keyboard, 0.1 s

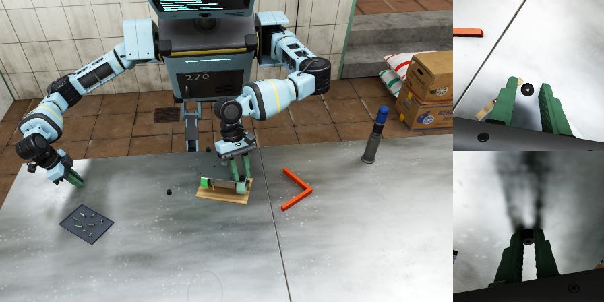R -545 931 874, 41 91 10, -24 0 97, 15. L 23 815 779, 18 90 -39, -91 1 -41, 27. Base. Camera 948, -2 67 74, 100 3 0

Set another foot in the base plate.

R> d2 r6 w1 x14 L> d1 r5 s1
